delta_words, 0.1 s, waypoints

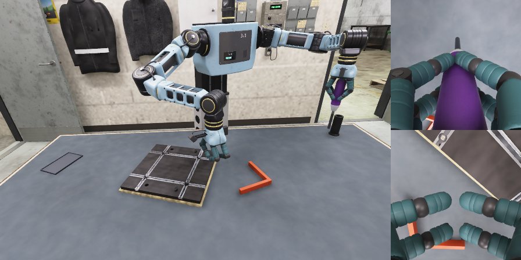R 46 442 614, 0 100 0, -42 0 91, 6, tips 19 -11 109, 19 11 109, -19 11 109, -19 -11 109. L 580 301 833, -1 100 0, 76 1 -65, 0, tips 21 6 128, 19 -9 129, -19 -9 129, -19 14 131. Base. Camera 548, -2 46 89, 100 5 0

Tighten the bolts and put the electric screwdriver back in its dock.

R right 0 open 1t500500500i500500500m500500500r500500500 L right 86 up 40 away 92 ccw 9t498493496i500518491m500519490r500477488 B500500500
